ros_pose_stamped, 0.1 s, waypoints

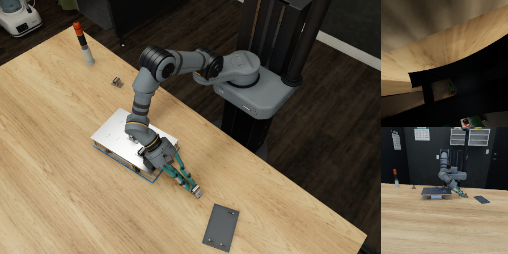R 528 124 26, -8 72 -69, -87 -39 -30, 17. Base. Camera 866 438 1080, -42 -38 -83, -67 74 0
pose: {position: {x: 0.5280, y: 0.1237, z: 0.0256}, orientation: {x: -0.801, y: 0.453, z: 0.231, w: 0.318}}
gripper: {position: 0.0170}
base: {forward: 0.0000, left: 0.0000, turn_left: 0.000}

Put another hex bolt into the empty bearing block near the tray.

pose: {position: {x: 0.5278, y: 0.1207, z: 0.0333}, orientation: {x: -0.799, y: 0.456, z: 0.229, w: 0.319}}
gripper: {position: 0.0173}
base: {forward: 0.0000, left: -0.0002, turn_left: 0.000}
